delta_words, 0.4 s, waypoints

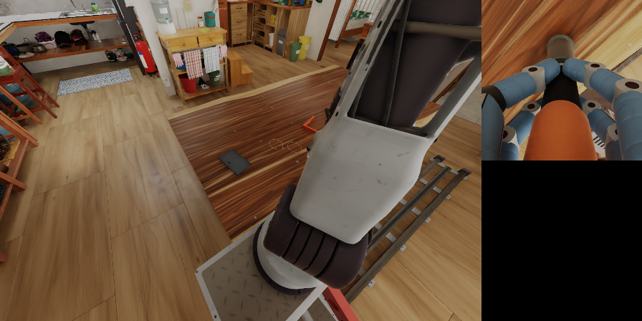R 303 489 411, 2 100 0, 97 -2 -24, 1, tips 19 -9 146, 18 9 146, -18 9 146, -18 -10 146. Base. Head -34 50. Camera 1387, 0 77 64, 100 0 0

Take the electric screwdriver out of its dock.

R left 1 up 10 close 1t500511495i500482491m500483491r500516492 B500500500
